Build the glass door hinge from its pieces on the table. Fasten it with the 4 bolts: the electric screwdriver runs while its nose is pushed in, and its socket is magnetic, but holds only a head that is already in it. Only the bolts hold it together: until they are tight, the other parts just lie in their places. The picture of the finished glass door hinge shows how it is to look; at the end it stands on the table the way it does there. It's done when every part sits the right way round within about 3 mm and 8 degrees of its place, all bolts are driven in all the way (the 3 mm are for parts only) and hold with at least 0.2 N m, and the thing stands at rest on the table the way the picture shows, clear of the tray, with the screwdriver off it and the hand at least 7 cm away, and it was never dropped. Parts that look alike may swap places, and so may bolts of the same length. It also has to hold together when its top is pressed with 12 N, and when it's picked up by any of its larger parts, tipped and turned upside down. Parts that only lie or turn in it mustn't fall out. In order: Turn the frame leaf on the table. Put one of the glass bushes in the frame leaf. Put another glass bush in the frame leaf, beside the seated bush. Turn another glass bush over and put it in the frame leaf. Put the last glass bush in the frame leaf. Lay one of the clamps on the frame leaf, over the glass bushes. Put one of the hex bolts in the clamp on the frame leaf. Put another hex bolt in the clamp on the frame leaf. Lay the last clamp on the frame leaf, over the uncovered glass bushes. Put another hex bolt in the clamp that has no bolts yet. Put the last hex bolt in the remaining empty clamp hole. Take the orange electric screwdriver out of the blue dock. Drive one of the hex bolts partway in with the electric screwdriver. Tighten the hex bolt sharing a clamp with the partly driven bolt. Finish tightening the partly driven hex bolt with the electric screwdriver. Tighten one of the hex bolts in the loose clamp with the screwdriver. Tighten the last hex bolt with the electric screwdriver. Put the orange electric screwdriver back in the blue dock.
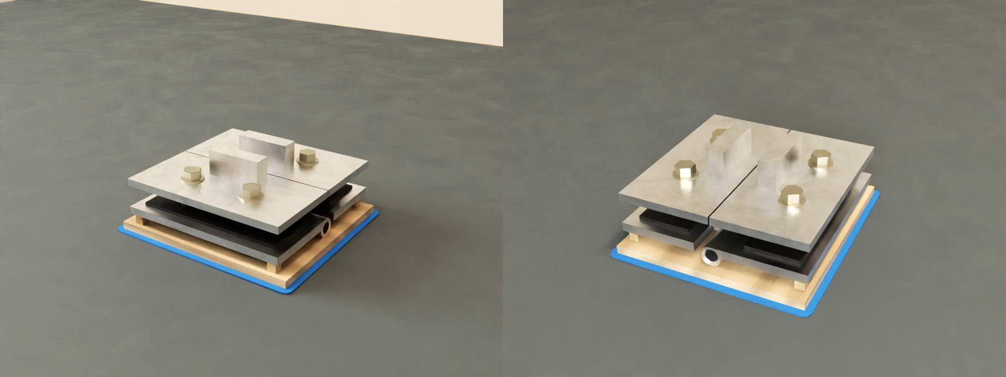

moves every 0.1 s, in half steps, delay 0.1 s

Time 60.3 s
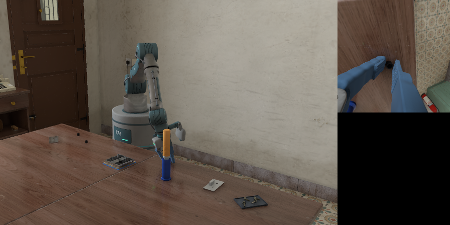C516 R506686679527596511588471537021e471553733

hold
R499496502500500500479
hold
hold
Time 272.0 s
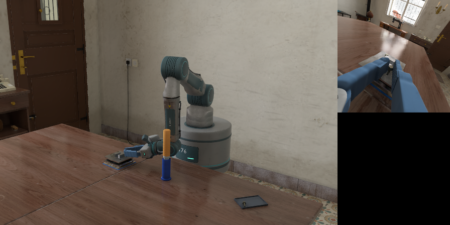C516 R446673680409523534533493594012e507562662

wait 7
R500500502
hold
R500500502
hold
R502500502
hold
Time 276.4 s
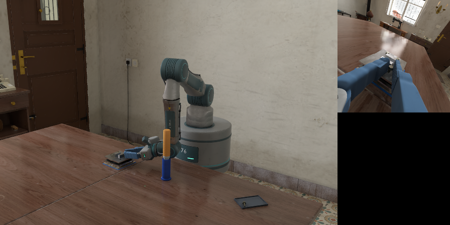C516 R447675680409523534533493594012e507564661

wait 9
R502498500
R502498500500500500514
R502496500500500500504
hold
hold
R500496502
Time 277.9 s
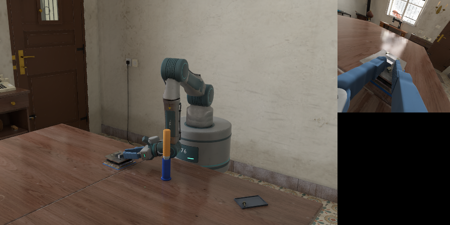C516 R447674680409523534534493594016e507564661

R502488502
R504478504
R516468499
R528464493
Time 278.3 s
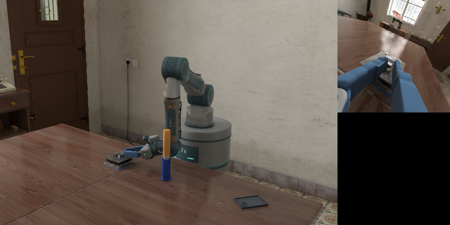C516 R447672680409523534533493594016e508562662

R530468491
R522474493
R512486497
hold
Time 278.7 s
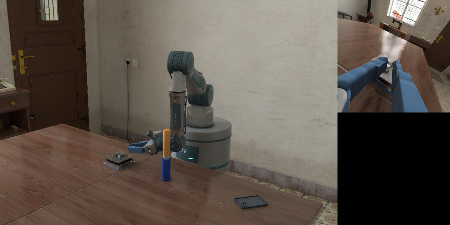C516 R453666678409523534533493594016e514556663

R500498502
hold
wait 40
R500498502500500500503
R512498506500502498503
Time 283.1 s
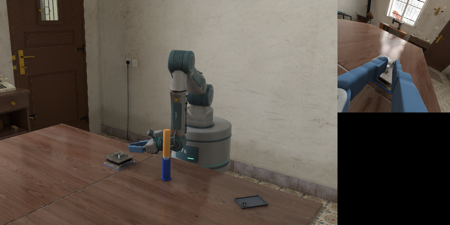C516 R453665678409523534533493594016e515555663

R530498511500504496503
R555498518498508492497
R573498527497512488500
R589500529499516486500
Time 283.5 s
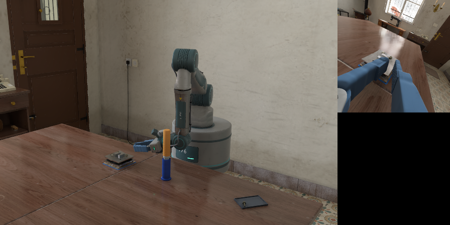C516 R463665681412529539538492592015e522552663

R600504527498518484500
R606502524496520482500
R607500523495522483500
R604498521494524481500
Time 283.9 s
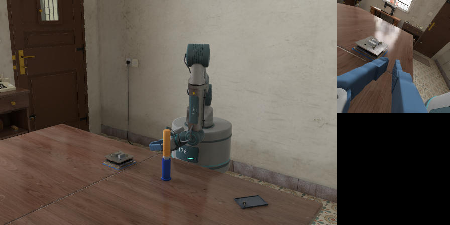C516 R483666685420538547547489588015e533548664

R605494517493524479500
R606494514492524479500
R607496509491526480500
R608496502490526480500
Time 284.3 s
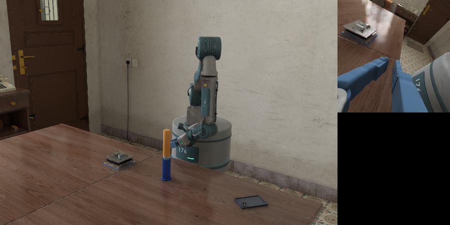C516 R505665688434550557559486580015e546540669

R609496499489526481500
R607498490487528480500
R605500479486528480500
R603502467485528481500
